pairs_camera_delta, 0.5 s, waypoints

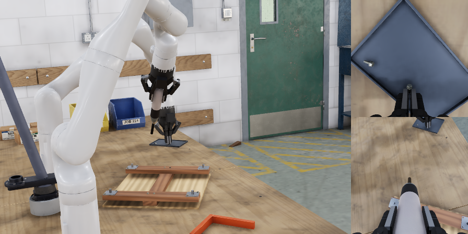R -60 -73 1707, -15 69 71, 99 11 10, 32. L -32 95 2197, 6 98 17, 93 -12 34, 2. Camera 584, -5 -98 -21

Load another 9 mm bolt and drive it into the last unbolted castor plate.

R: position x=+0 y=-1 z=+0 rotation rx=+0.2 ry=+0.0 rz=+0.1 grip=-32 | L: position x=-10 y=-38 z=-42 rotation rx=-2.8 ry=+22.5 rz=+2.1 grip=-1
